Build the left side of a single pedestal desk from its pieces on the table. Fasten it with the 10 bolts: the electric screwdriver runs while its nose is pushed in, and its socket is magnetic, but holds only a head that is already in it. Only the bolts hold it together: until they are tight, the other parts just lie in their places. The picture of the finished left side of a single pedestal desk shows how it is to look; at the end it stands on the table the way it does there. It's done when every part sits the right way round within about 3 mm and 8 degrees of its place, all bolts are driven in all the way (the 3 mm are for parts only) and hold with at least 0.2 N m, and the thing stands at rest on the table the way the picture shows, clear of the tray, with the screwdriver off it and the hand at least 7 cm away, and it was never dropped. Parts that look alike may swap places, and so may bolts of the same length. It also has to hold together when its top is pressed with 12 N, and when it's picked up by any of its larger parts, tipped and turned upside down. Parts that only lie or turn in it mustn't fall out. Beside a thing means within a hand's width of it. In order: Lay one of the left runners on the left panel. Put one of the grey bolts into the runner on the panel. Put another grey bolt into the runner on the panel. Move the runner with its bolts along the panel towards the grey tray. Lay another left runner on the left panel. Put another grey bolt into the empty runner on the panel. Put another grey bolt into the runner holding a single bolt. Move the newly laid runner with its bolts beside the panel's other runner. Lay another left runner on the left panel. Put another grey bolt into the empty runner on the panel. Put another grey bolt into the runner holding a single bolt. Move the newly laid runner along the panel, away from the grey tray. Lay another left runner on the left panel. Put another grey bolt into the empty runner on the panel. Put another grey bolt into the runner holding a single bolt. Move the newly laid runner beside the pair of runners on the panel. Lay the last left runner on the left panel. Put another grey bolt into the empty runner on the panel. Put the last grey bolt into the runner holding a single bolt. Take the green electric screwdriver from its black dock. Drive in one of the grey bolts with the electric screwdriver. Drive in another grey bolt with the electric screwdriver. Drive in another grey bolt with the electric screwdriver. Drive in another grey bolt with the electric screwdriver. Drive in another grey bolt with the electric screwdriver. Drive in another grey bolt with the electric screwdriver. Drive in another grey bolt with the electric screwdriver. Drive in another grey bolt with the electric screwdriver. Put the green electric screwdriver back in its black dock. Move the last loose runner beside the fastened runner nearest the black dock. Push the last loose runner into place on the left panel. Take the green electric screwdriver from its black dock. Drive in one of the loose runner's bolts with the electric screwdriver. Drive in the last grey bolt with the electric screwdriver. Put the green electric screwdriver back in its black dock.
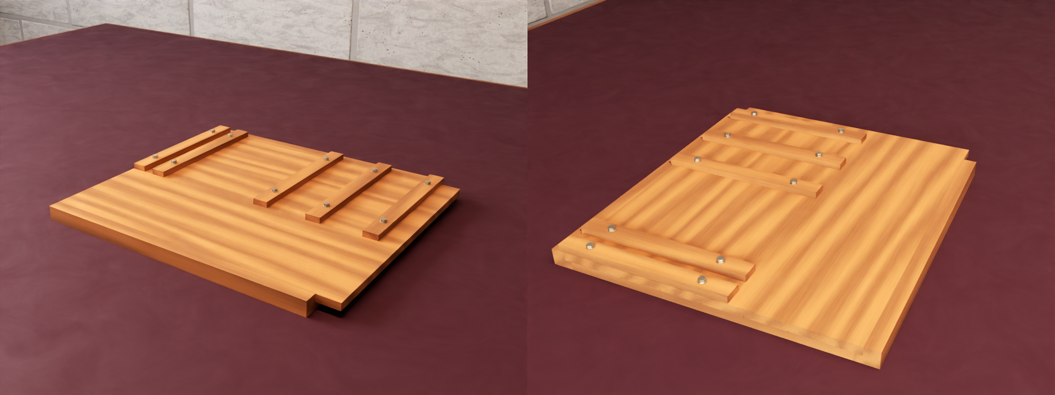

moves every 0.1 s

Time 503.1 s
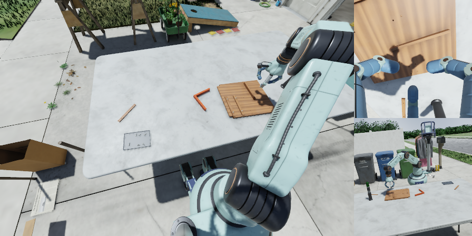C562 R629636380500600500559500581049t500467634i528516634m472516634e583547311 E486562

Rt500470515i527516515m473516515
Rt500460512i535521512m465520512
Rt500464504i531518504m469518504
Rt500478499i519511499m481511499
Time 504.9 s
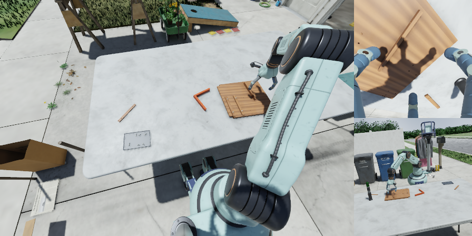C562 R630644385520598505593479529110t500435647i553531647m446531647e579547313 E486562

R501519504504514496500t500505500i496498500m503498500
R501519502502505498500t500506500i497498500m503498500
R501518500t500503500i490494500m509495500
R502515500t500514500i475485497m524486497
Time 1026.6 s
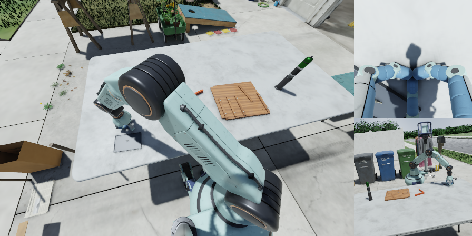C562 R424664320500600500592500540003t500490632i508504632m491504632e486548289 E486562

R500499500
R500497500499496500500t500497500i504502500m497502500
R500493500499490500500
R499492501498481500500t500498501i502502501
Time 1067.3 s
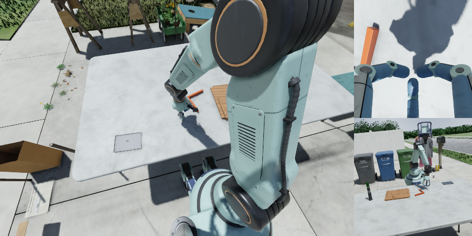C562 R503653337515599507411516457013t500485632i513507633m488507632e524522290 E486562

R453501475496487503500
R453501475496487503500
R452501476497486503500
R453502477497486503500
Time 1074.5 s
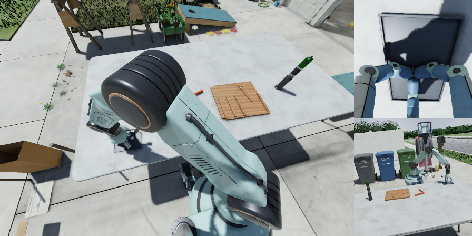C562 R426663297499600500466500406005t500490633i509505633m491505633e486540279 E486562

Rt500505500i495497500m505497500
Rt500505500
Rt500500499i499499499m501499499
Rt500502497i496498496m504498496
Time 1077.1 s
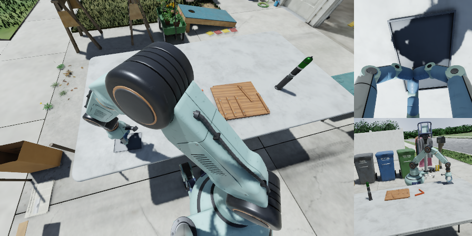C562 R425656301499600500446500416000t500492632i508504632m493504632e488537279 E486562

R498497515500533499500
R499500516500536500500
R499500516500537500500
R499500516500538500500
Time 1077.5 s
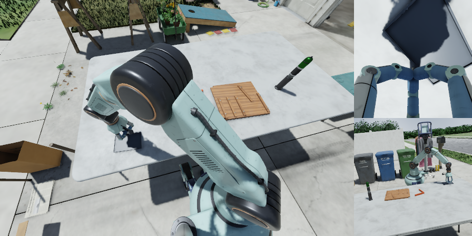C562 R425656308500600500410500457000t500492632i508504632m493504632e488539282 E486562

R499500515500537500500i496499498
R499500515500537500500
R499500515500537500500
R499502515500534500500
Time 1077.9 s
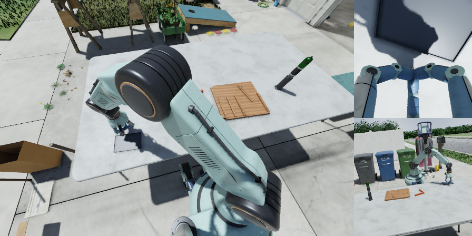C562 R425656315500600500401500511000t500492632i507504632m493504632e488542285 E486562

R499505515500528500500
R499509513500519501500
R499512509500511501500
R499512505
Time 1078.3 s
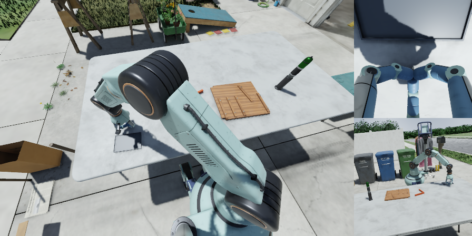C562 R424661320499600500407500536000t500492632i507504632m493504632e487545288 E486562

R500512502m503497497
R500509500
R500506500
R500504500
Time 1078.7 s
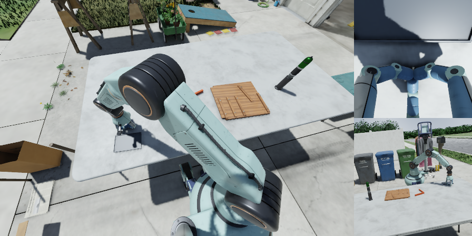C562 R424664320499600500407499536000t500492632i507504632m492504632e486548289 E486562

hold
Ri497498498
hold
hold
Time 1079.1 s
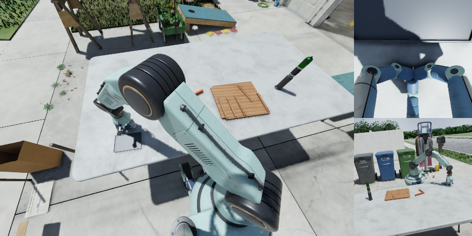C562 R424664320499600500407499536000t500492632i507504632m492504632e486548289 E486562

hold
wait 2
Rt500504497i495497496m506497496
Rt500509493i488493489m513493489
Rt500515488i481489481m519489481
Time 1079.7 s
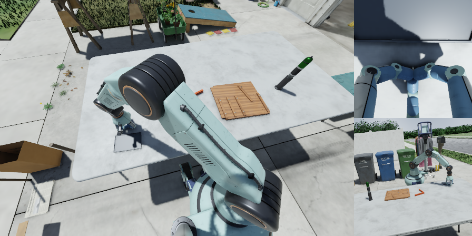C562 R424664320499600500407499536000t500492632i507504632m493504632e486548289 E486562

Rt500516486i480488479m521488478
R500500500500501499500t500512490i484491485m517491485
Rt500504497i494497496m506497496
R500500500500500500500t500498500i501502500m498501501
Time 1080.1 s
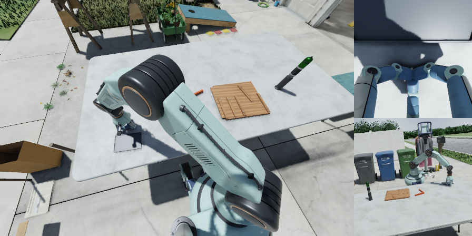C562 R424664320500600500407500537000t500493632i507503631m494503631e485548289 E486562

Rt500497500i502502500m497502501
hold
hold
Rt500497500i503502501m497502501
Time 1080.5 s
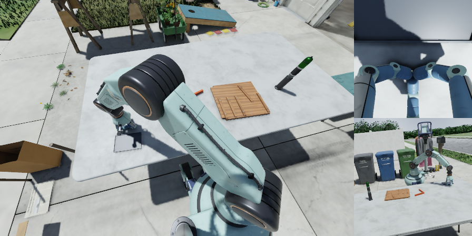C562 R424664320500600500407500536004t500490632i509505631m491505632e485548289 E486562

hold
R500499500t500497501
hold
R500499500500499500500t500498500i502501500m498501500
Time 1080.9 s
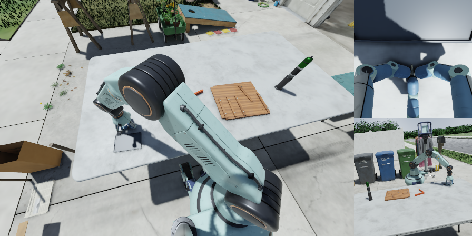C562 R424664320500600500407500536010t500487633i511506632m489506632e486548289 E486562

R499495501498494500500
R499491502496487500500
R498491503493477500500
R497493503490469501500
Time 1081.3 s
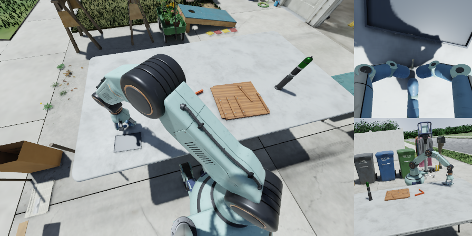C562 R424661321501600492401502510013t500485632i513507632m487507632e486549290 E486562

R496494503488466503500
R497494503488466504500
R497495504488465506500
R497496504489467507500
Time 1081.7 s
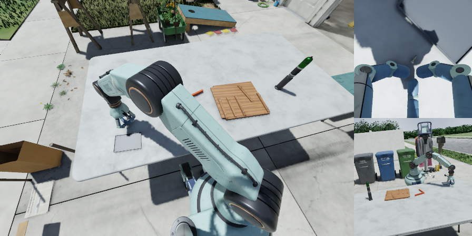C562 R422658322503597475409492460013t500485632i513507632m487507632e485556294 E486562

R497496503491473506500
R498497502493481505500
R499499501496490503500
R500500500499497501500
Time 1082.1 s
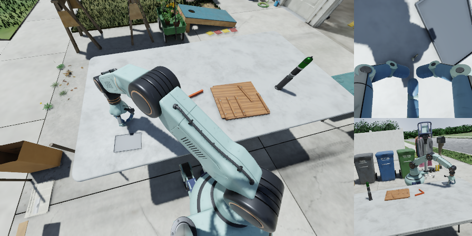C562 R422657322504594468422483440013t500485632i513507632m487507632e484561297 E486562

hold
hold
hold
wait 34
R502502498500498500500
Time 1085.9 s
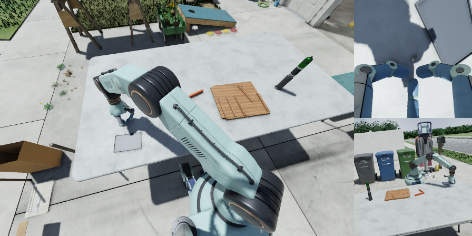C562 R422657322504595468421483440013t500485632i513507632m487507632e484561297 E486562

R504505495500496500500
R506509493500495499500
R507512492500494499500
R505512493500495500500
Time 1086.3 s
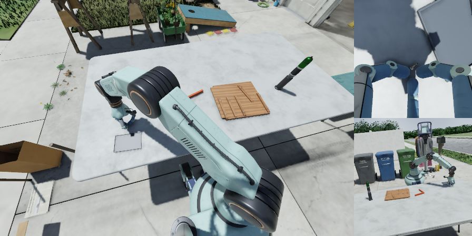C562 R424661319507595468426484435013t500485632i513507632m487507632e483561296 E486562

R503510496500497500500
R501506499
hold
Rt500500501m500500501
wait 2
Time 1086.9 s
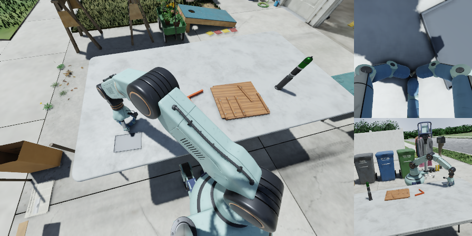C562 R425663319508595468428484433013t500486632i513507632m488507632e483561296 E486562

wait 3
Rt500505500i496498500m504497500
hold
Rt500505500i496498500m504497500
R500501500t500505500i496498500m504498500
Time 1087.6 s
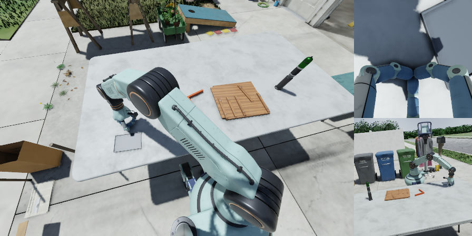C562 R425664319508595468428484433003t500491632i509505632m492505632e483561296 E486562

Rt500505500i496498500m500500501
Rt500502500i496498500m499500500
Rt500501499i499499499m502498499
R500502500t500503497i497498497m505497497
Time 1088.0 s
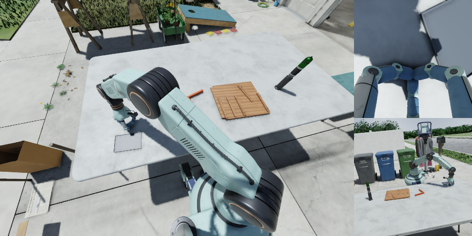C562 R425663319508595468428484433000t500493633i507504632m492505633e483561296 E486562

Rm506497496
hold
Rm505497497
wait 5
Rt500504497
hold
Rm504496497
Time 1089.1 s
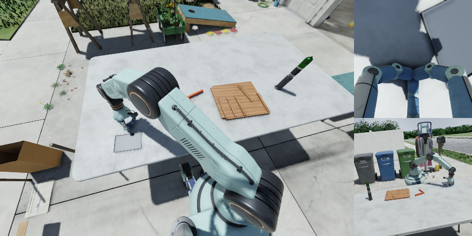C562 R425664319508595468428484433000t500493633i507504632m492505633e483561296 E486562

Ri497498499
hold
hold
R500500500
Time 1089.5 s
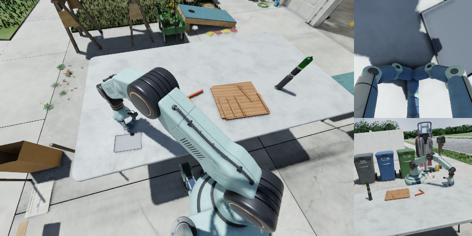C562 R425664319508595468428484433000t500493633i507504632m492505633e483561296 E486562

R500499500
R500497500
R501494499503500501500
R501493496508501502500
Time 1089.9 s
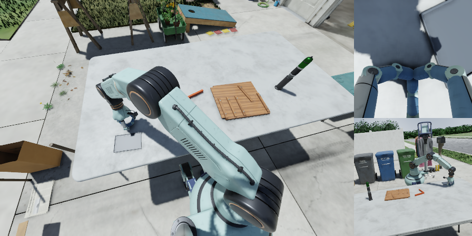C562 R425662318508595470428484433000t500493633i507504632m492504633e483559295 E486562

R501493493514502502500
R501495491521503502500
R502497489525504504500
R503497488527504505500m505498497
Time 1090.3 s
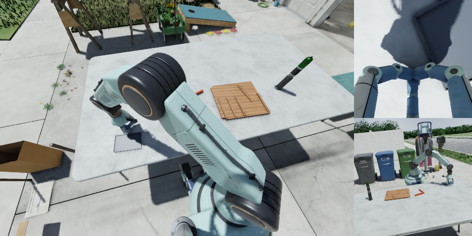C562 R425660316502600498425500433000t500493633i507504632m492504633e486545287 E486562

R502497488526504505500
R501499489523504505500
R501501490517503504500
R501503491
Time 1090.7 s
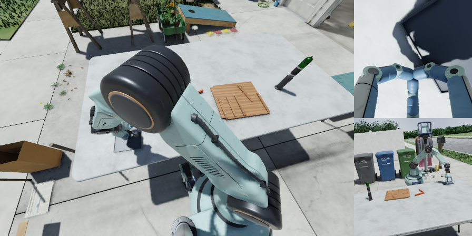C562 R426660312495595531422516440000t500493633i507504632m492504633e487537277 E486562

R501503492500500500500
R501501494496500499500
R500500496495500499500
R500500496495500499500
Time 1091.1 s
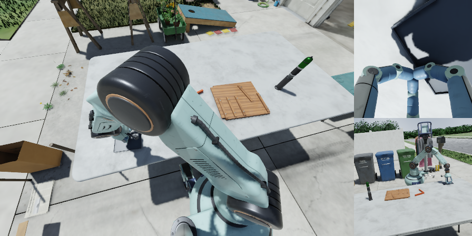C562 R426660309496596528422514440000t500493633i507504633m492504633e487537276 E486562

R500499497i496498497
R500497500500500501500i496498496m504497497
R500496504504500501500
R500495507508500501500
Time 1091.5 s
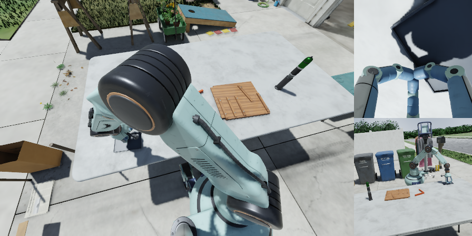C562 R426659309495596528421514440000t500494632i508504633m492505633e487536276 E486562

R499495506508500501500
hold
hold
R500500500501500500500
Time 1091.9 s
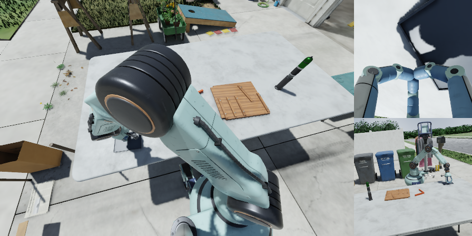C562 R426658310495594535421517441000t500494632i508504633m493505633e487536275 E486562

hold
Rt500503498i495497496
hold
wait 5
R500498500
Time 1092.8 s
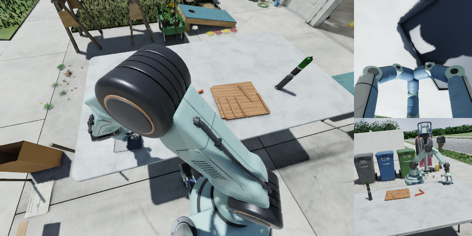C562 R426658310495593535421518441000t500494632i508504633m492504633e487536275 E486562

R501495500
R504492501500501500500
R507491502499502500500
R511492504499503500500
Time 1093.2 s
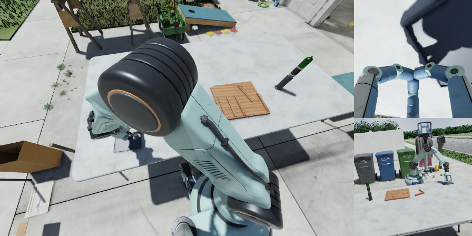C562 R428654311495594535420517442000t500494632i508504633m492504633e490534275 E486562

R516492506499504500500
R522493507499505501500t500502498
R526494508498507501500
R528497509498508500500
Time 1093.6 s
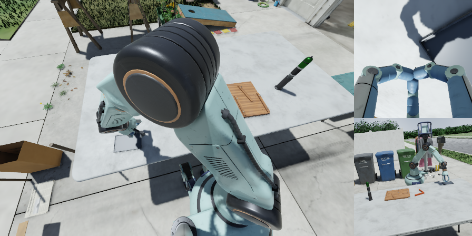C562 R438652314497594533415515449000t500494632i508504633m492504633e496529276 E486562

R530499510498508500500
R531500509498507500500
R532499510498508500500m504498498
R532499510499508500500
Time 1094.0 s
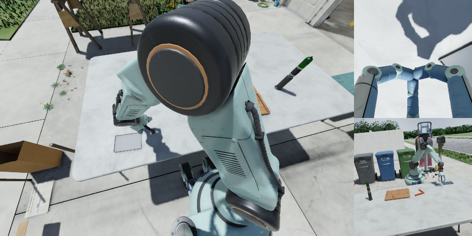C562 R452651318500595531410513459000t500493632i508504633m492504633e503525278 E486562

R531500509499508500500
R531500509499508500500
R531499510498508500500
R532499510498508500500
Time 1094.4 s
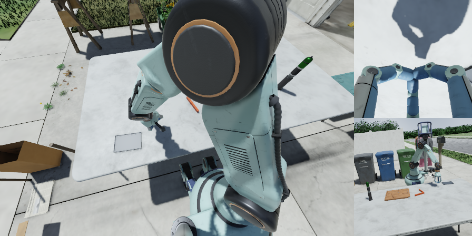C562 R466651323503596528405512470000t500493632i508504633m493504633e510522280 E486562

R533500510499508500500
R532499510499508500500
R530499510499508499500i495497495
R530500510499508499500
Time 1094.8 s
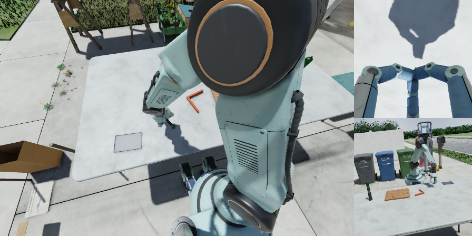C562 R480651327506596526402511482000t500493632i508504633m493504633e516520281 E486562

R531500510499508500500
R532499509499508500500
R531499509499507499500t500503499
R531500509499508499500
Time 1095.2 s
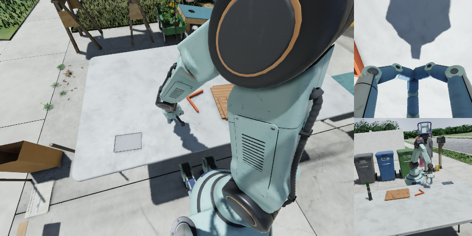C562 R494651331509597523401511493000t500494632i508504633m493504633e522518282 E486562

R531499510500508500500t500502499i495496495
R531499510500508500500
R531500509499508499500
R531500509499508499500i495497495
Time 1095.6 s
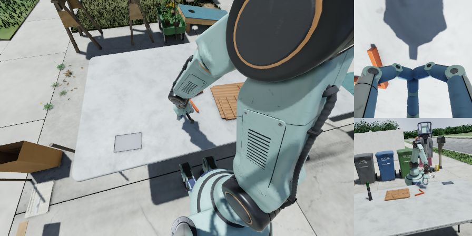C562 R508651335512597521401511505000t500493633i508503632m492504633e528517283 E486562

R531499510500508499500
R531499510500508499500t500503498m504498497
R531499510500508499500i495498497
R531499510500508499500
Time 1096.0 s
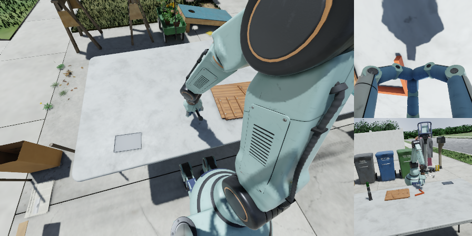C562 R522650339515597519402512518000t500493633i507503631m492504633e532517284 E486562

R531499510500508499500i496498497
R531500510500508499500
R531500510499508499500
R532500510499508499500m504497496
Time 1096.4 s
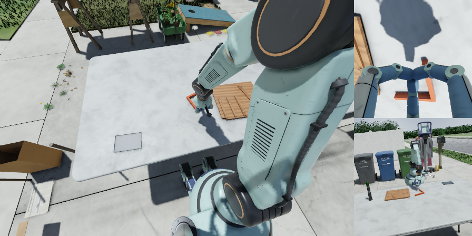C562 R536650344518597516405513529000t500493633i507503631m492504633e536517287 E486562

R532499510500508498500i496498498
R531498510501508498500
R531499510501508499500
R531499510500508499500i496499498
